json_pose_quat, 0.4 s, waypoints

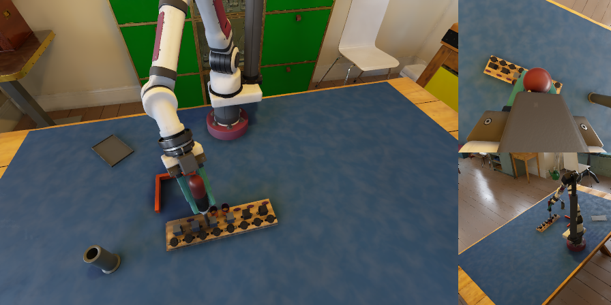R 422 -127 169, 49 18 -85, 34 -94 0, 31. Camera 654 -95 614, -63 9 -77, 18 98 -3
{"arm": {"position": [0.422, -0.127, 0.169], "rotation": [0.048, -0.948, -0.167, -0.268], "gripper": 0.031}}

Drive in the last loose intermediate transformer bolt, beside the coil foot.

{"arm": {"position": [0.422, -0.128, 0.164], "gripper": 0.001}}
